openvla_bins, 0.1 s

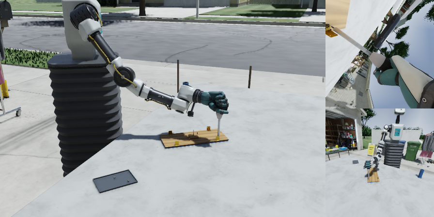R 277 6 1421, 34 39 -86, 94 -10 33, 0, tips 35 64 102, 20 38 67, 6 35 68, -9 32 63, -23 34 57. Base. Camera 692, -1 -94 -35

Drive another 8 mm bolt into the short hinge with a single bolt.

128 130 127 128 128 129 0 128 128 128 128 128 128 128 128 128 128 128 128 128 128 128 128 128 128
